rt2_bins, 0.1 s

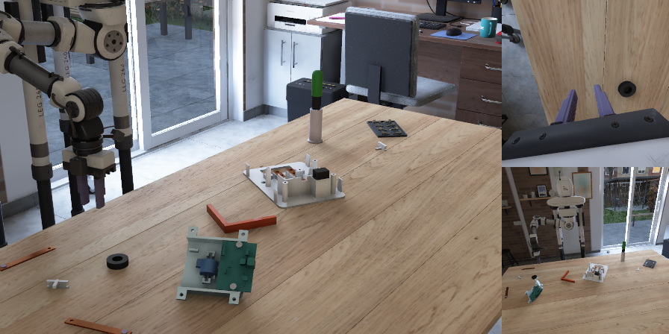R 562 -341 102, 0 0 -100, 98 19 0, 32. Base. Camera 1749 -1290 779, -57 73 -37, 79 61 0

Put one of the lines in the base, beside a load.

0 122 111 128 129 128 120 180 128 128 128
